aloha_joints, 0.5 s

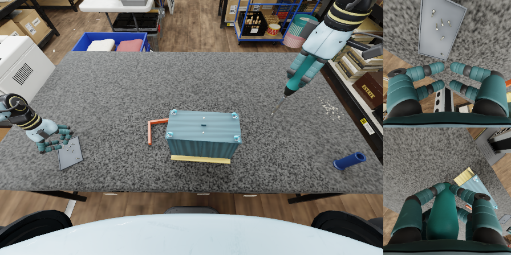R joints 104 62 -82 104 -80 107 89, 453 -284 1160, 3 0 -100, -71 71 -2, 6, tips 22 -11 128, 19 11 129, -19 4 126, -19 -8 127. L joints 84 77 -113 72 -74 69 -52, 396 530 862, -12 -13 -98, 74 -67 0, 8, tips 19 12 109, 19 -12 109, -19 -12 109, -19 12 109. Torso joints 753. Base. Head 0 58. Camera 122 1 1439, 53 0 -85, 0 -100 0
[1.459, 1.346, -1.976, 1.253, -1.296, 1.207, -0.911, 0.07, 0.019, 0.012, 0.109, 0.019, -0.012, 0.109, -0.019, -0.012, 0.109, -0.019, 0.012, 0.109, 1.810, 1.082, -1.426, 1.812, -1.391, 1.865, 1.550, 0.05, 0.022, -0.011, 0.128, 0.019, 0.011, 0.129, -0.019, 0.004, 0.126, -0.019, -0.008, 0.127, 0.753, 0.000, 0.000, 0.000, 0.001, 1.013]

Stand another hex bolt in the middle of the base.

[1.191, 1.102, -2.045, 0.813, -0.990, 1.024, -1.207, 0.07, 0.019, 0.011, 0.109, 0.019, -0.012, 0.109, -0.019, -0.012, 0.109, -0.019, 0.012, 0.109, 1.812, 1.082, -1.424, 1.812, -1.389, 1.869, 1.551, 0.00, 0.018, 0.008, 0.118, 0.019, -0.020, 0.107, -0.019, -0.020, 0.109, -0.019, 0.018, 0.109, 0.753, 0.000, 0.000, 0.000, 0.000, 1.013]
